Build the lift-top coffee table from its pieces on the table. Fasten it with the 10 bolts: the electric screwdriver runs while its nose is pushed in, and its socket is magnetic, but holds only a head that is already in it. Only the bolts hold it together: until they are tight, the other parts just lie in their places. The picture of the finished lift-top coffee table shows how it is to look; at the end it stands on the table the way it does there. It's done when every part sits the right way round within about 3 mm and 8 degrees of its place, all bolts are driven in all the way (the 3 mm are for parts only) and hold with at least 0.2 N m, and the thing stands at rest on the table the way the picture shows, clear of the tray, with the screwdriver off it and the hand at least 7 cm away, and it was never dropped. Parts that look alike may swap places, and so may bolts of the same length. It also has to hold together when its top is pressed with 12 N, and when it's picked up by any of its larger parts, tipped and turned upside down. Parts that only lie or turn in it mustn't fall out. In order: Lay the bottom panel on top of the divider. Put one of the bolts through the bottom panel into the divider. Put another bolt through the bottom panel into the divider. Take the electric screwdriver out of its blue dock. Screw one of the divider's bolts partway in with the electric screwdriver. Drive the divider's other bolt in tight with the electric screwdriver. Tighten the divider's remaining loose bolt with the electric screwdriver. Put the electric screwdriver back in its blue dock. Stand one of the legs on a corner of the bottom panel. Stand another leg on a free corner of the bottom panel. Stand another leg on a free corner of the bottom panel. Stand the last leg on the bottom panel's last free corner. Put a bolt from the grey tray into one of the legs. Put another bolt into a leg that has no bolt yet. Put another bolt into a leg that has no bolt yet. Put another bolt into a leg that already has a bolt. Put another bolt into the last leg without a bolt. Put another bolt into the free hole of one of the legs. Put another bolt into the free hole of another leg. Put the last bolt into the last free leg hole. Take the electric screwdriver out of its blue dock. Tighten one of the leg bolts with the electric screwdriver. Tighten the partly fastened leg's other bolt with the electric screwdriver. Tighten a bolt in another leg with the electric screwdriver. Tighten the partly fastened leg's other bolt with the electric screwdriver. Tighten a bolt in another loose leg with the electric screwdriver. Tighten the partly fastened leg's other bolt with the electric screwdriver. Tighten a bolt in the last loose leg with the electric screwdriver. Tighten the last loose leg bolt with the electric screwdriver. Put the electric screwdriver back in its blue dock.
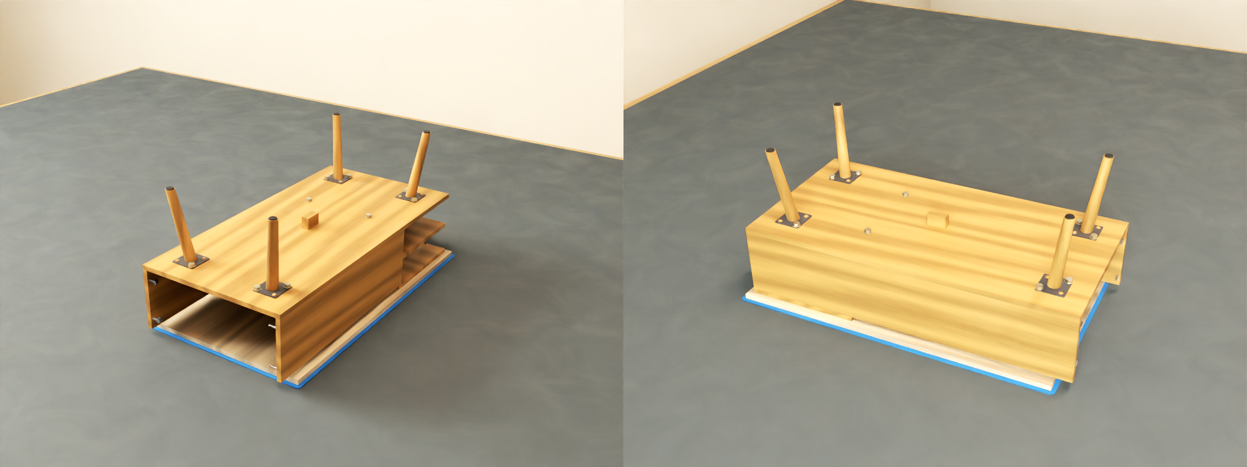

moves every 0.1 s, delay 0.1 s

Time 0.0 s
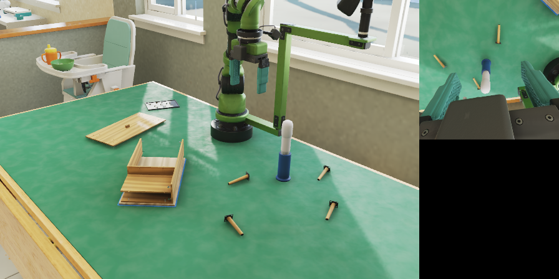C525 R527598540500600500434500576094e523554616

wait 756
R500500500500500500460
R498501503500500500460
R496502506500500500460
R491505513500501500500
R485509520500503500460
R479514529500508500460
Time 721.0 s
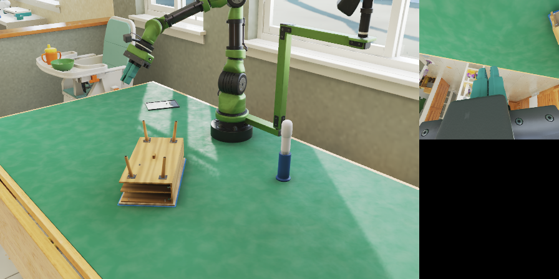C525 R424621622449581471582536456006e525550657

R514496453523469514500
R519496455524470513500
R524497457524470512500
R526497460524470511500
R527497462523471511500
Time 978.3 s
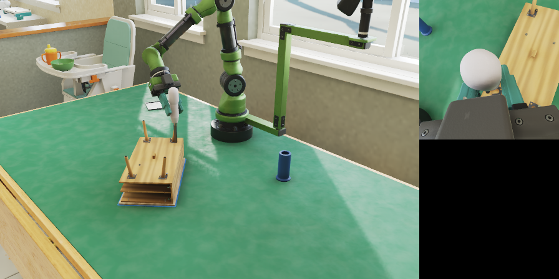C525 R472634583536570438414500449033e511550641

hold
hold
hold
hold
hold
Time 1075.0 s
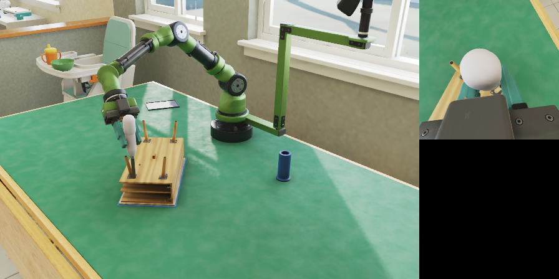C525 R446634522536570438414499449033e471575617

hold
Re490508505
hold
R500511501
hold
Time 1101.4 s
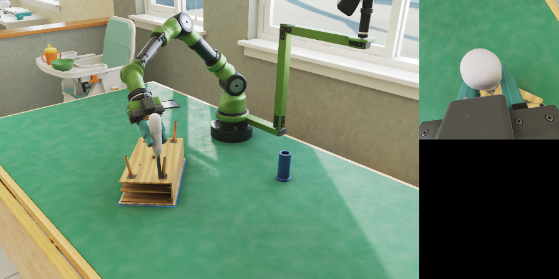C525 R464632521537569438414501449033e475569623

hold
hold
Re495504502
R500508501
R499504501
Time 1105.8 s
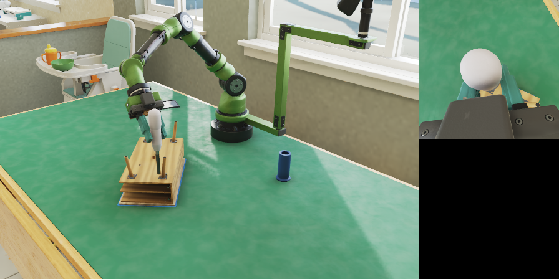C525 R464629521536571439414500449033e475569624

R502505501
R501504501
R500503501
R499503500
R500503500
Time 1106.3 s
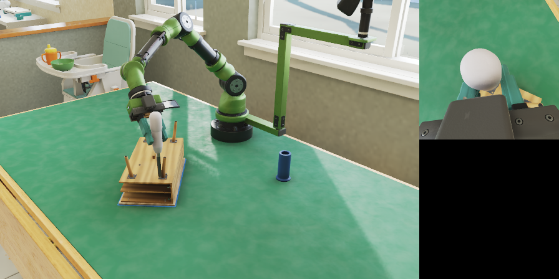C525 R464631521536571439414500449033e475569624

R500503500
R499504501
R498504501
R497503501
R496503501
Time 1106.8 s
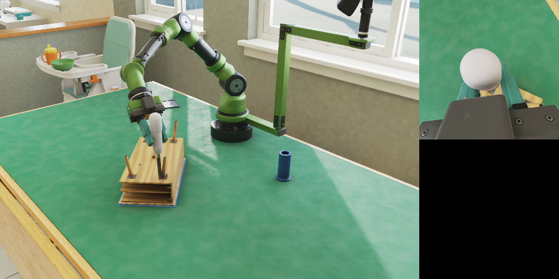C525 R464631521537570439414501449033e474570624

R496503501
R496503501
R496503501
hold
hold
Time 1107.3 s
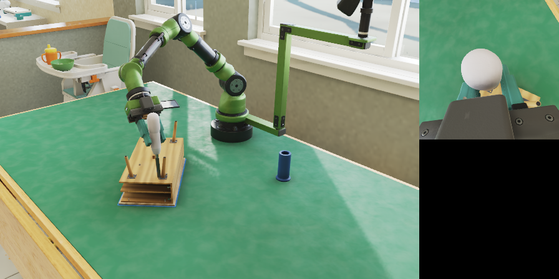C525 R463632521536570439414500449033e474570624

R502502499
R503502499
R503504500
R502505500
R502506500
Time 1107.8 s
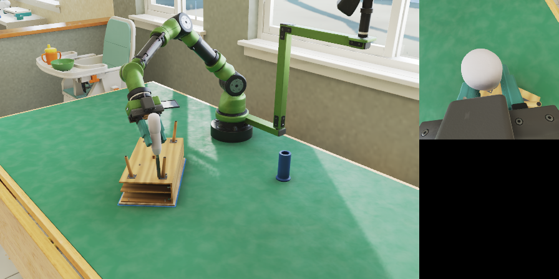C525 R463632521536571439414500449033e474570624

R502506501
hold
hold
hold
hold
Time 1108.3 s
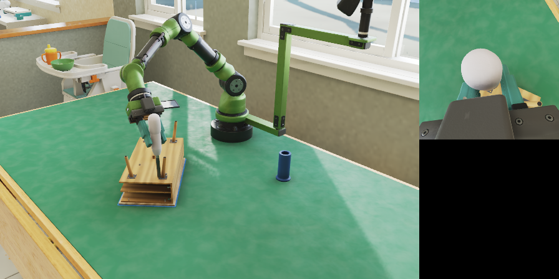C525 R463632521536570439414499449033e474570624

hold
R502505500
R502507500
R502508500
R502508501
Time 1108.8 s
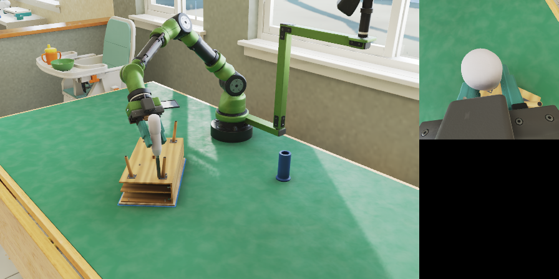C525 R463633521536571439414499449033e474570624

R502509501
R503510501
hold
hold
R502510501
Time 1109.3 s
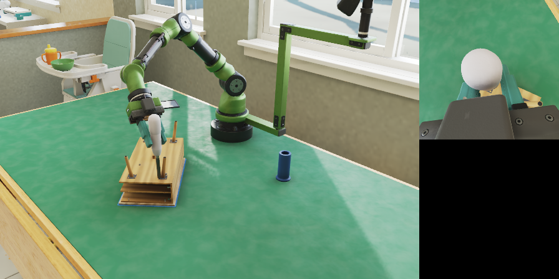C525 R464633521535570438414499449033e474570624

hold
R502511500
hold
R503510501
hold
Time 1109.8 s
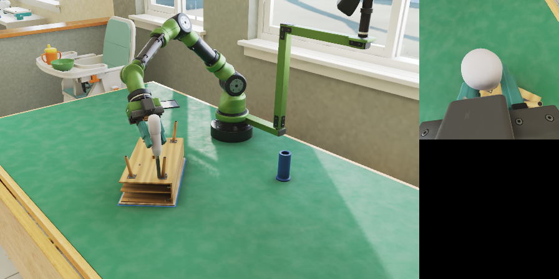C525 R464633521536570438414499449033e474570624

hold
hold
R502509500
hold
hold
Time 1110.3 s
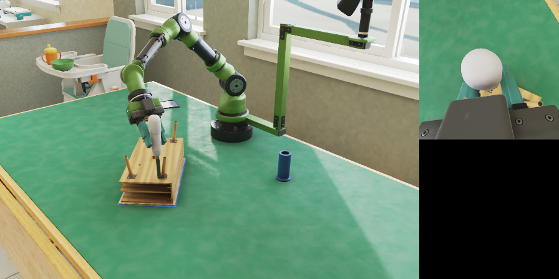C525 R464633521536570438414499449033e474570624

R502510501
hold
hold
hold
R503510500
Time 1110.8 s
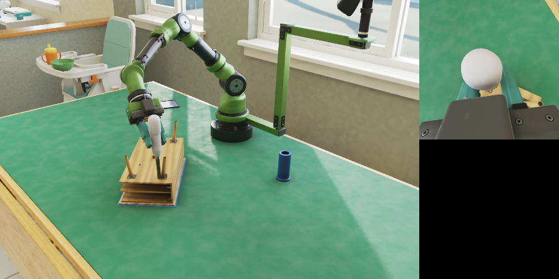C525 R463633521536570438414499449033e474570624

hold
hold
R502510501
hold
hold
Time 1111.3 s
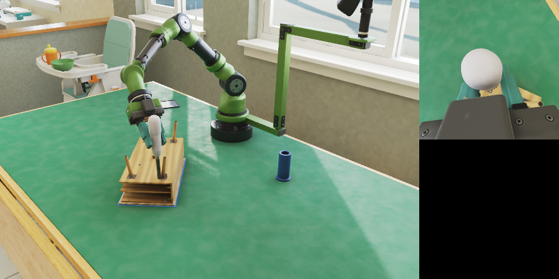C525 R463634521536570438414499449033e474570624

hold
hold
hold
hold
R502510501
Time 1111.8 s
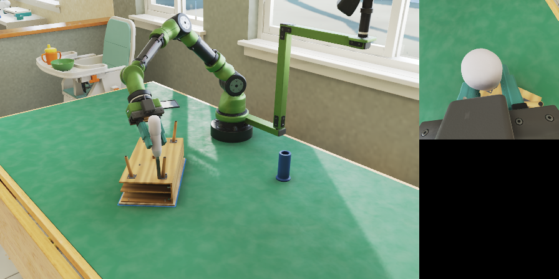C525 R464634521536570439414499449033e474570624

R502510501
hold
hold
hold
hold
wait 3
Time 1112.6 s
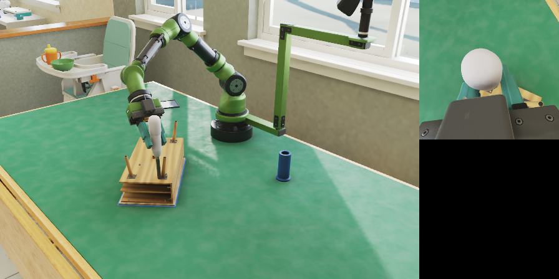C525 R464634521536570438414499449033e474570624

hold
Re494506500
hold
hold
hold
hold
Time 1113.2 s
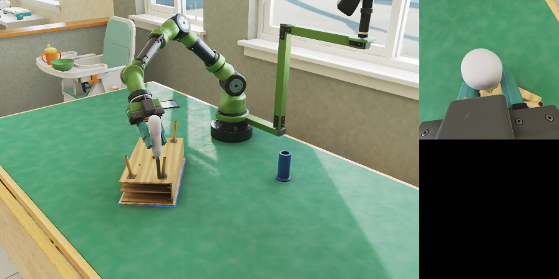C525 R464634521536570438414499449033e473571625

hold
hold
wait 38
R502507500
R501503499
R501498499
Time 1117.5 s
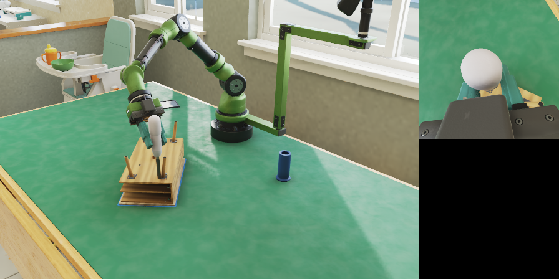C525 R464633521536570439414499449033e473571624

R501493499
R501493498
R499491497
R497491499
R495489501
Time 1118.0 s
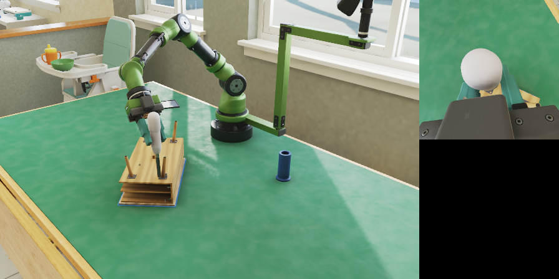C525 R463630520536571439414500449033e474570624

R495484505
R494482510
R497483516
R502488521
R508495518
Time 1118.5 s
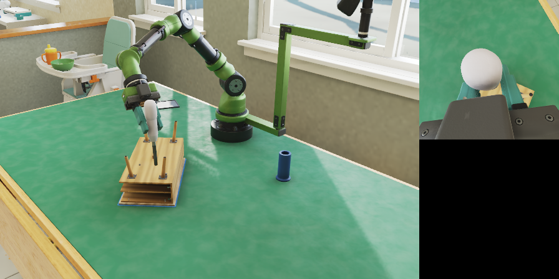C525 R462622527536571439414500449033e477566629

R511502511
R514507501
R518511493
R516512490
R508510492
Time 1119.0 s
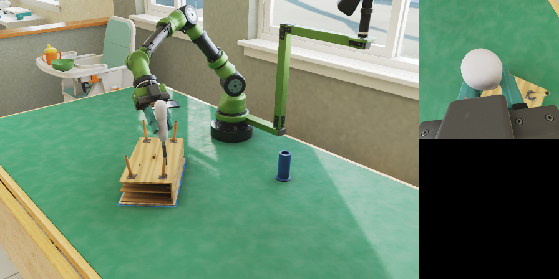C525 R469626527536571439414500449033e479564630

R501507495
R498505497
R498503498
R499501499
hold
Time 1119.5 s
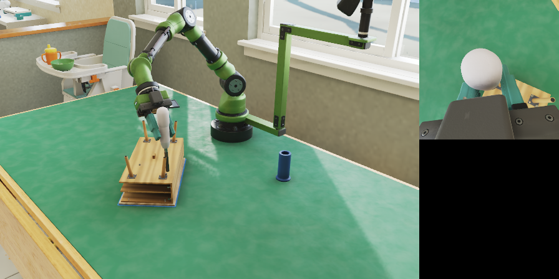C525 R469629525536571439414500449033e478566628

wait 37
R499500500
R497501500
R497502500
R498503500
R499503500
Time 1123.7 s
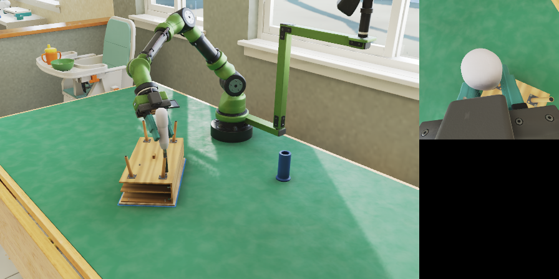C525 R468630525536571439414500449033e477566628

R500503500
R500502500
R501502500
R501503500
hold
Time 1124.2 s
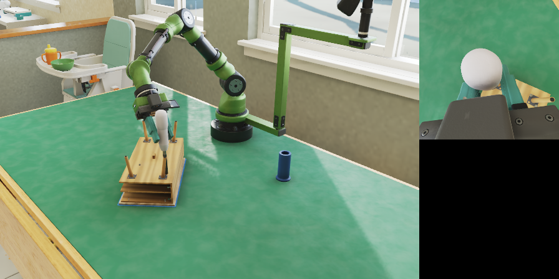C525 R468631525536571439414500449033e476567628

R501504501
R501505501
R501506501
R501507502
R501507502
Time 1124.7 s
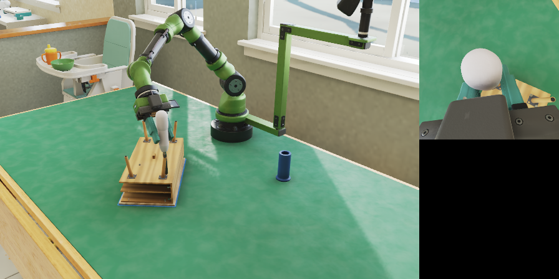C525 R468632525536570439414499449033e476567628

hold
hold
hold
hold
hold
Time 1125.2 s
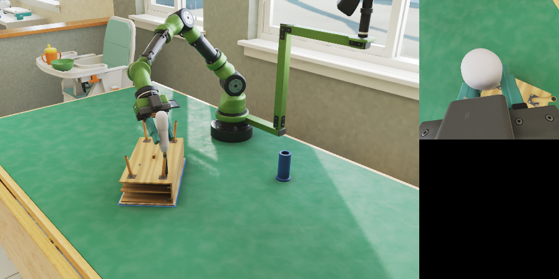C525 R468632525536570439414500449033e476567629

R501505500
R501506501
R501507501
R501507501
R501508501
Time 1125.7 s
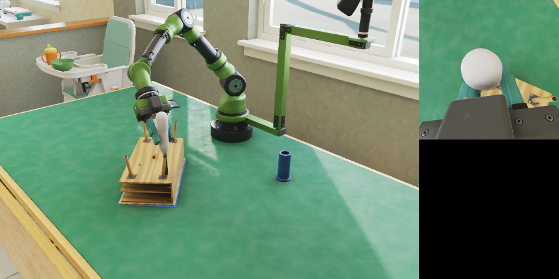C525 R468633526536570439414500449033e476567629

hold
R501508501
R501509501
hold
R501509501
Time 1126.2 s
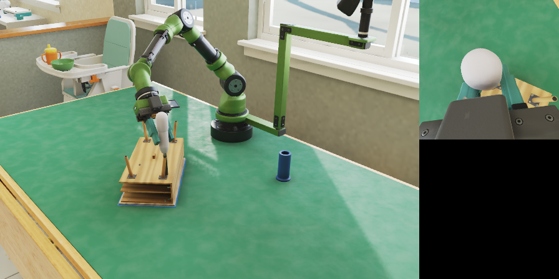C525 R468633526536570438414500449033e476567629

hold
hold
R501509501
hold
hold
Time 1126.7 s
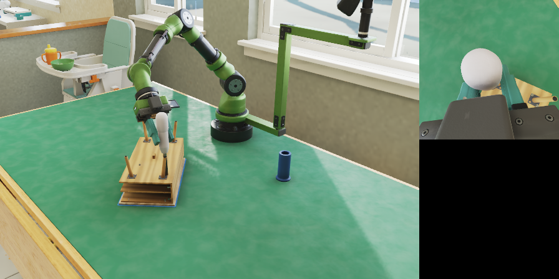C525 R468633526536570438414500449033e476567629

hold
hold
hold
hold
hold
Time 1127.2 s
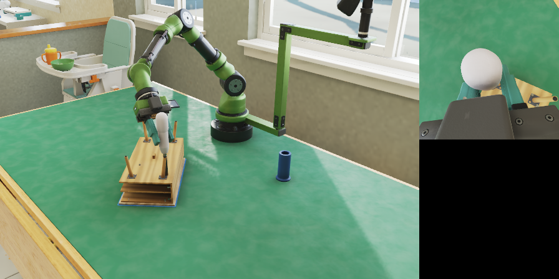C525 R468633526536570438414500449033e476567629

hold
R501509501
hold
hold
R501508501
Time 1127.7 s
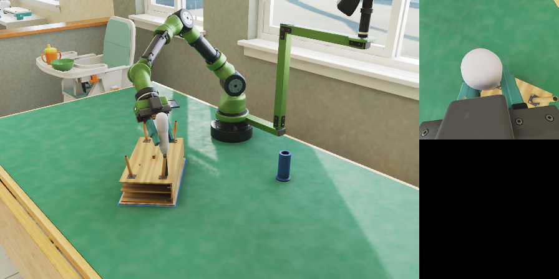C525 R468633526536570438414500449033e475567629

hold
hold
R501509501
hold
R501508501
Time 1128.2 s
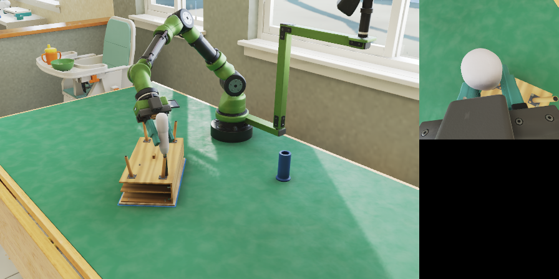C525 R468634526536570438414499449033e475567629

hold
hold
R501508501
hold
R501509501
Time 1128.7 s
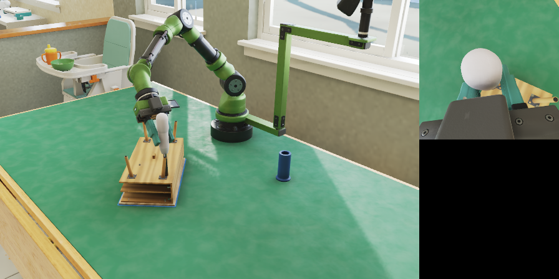C525 R468634526536570438414499449033e475567629

hold
hold
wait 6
Re493506501
hold
hold
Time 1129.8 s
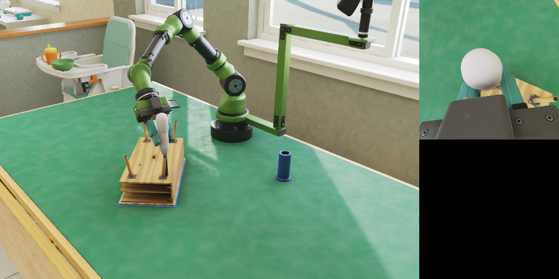C525 R468634526536570438414499449033e474568629

hold
hold
hold
hold
hold
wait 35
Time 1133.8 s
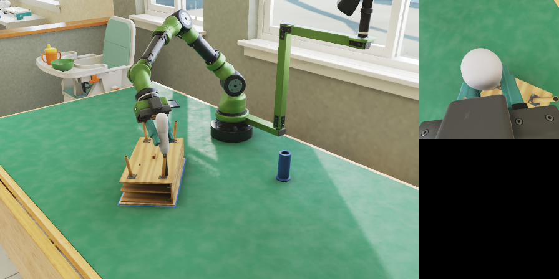C525 R468634526536570438414500449033e474568629

hold
hold
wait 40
R500506500
R500501499
R500496499
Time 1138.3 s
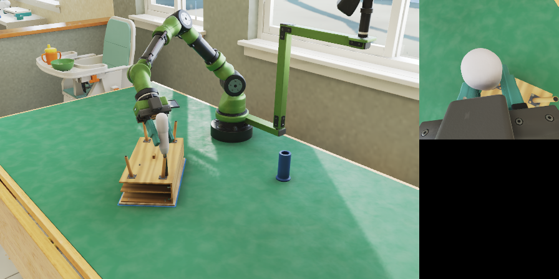C525 R468633525536570439414500449033e474568629

R500492499
R501492500
R503490501
R507493504
R513494506
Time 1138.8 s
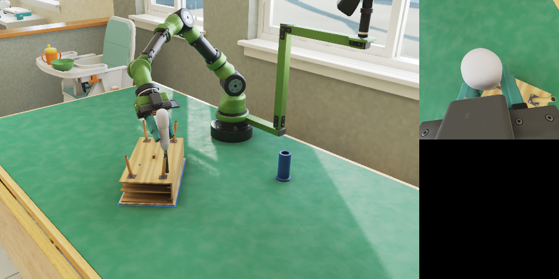C525 R470630526536571439414500449033e476566630

R526494510
R538495515500499500500
R546494518500494500500
R549493518500488500500
R552493518500484500500
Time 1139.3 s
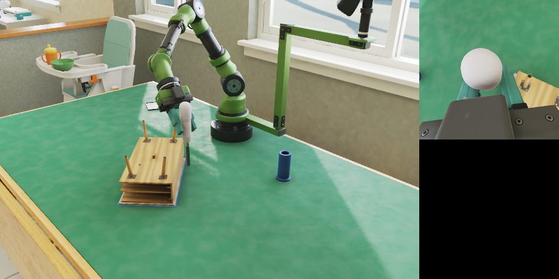C525 R490627534541571442419500442033e487558636

R552493518500482500500
R552493518500481500500
R552492518500481501500
R552493517500481501500
R551494515500482500500
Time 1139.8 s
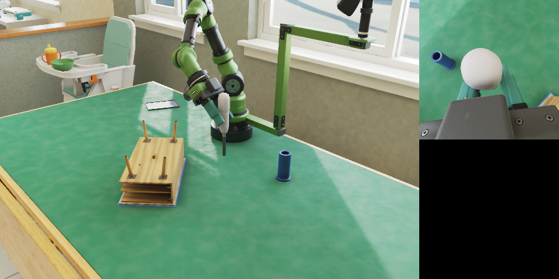C525 R518623543556572459443498418033e494554639

R551494515500482500500
R551494516500482500500
R552494516500484500500
R551494514500488500500
R547494512500493500500
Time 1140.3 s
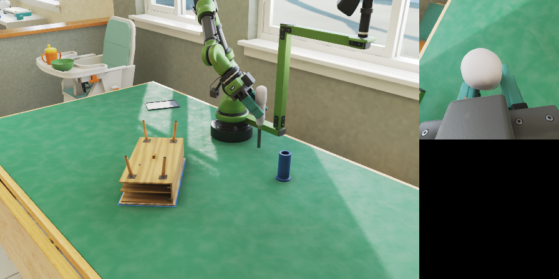C525 R546621551565572477469498405033e499553637

R541495511
R531501508e518495504
R523508506
R515520504
R508531502
